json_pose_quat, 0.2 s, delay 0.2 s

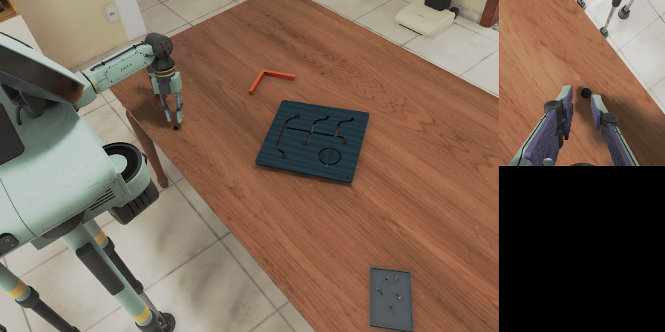R 512 377 53, -16 -20 -97, -78 63 -1, 25. Base. Camera 178 -699 1014, 31 57 -76, 80 -58 -11
{"arm": {"position": [0.512, 0.377, 0.053], "rotation": [0.115, 0.428, -0.895, 0.059], "gripper": 0.025}, "base": [0.000, 0.000, 0.000]}

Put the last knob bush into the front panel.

{"arm": {"position": [0.506, 0.384, 0.043], "rotation": [0.121, 0.434, -0.891, 0.057], "gripper": 0.026}}
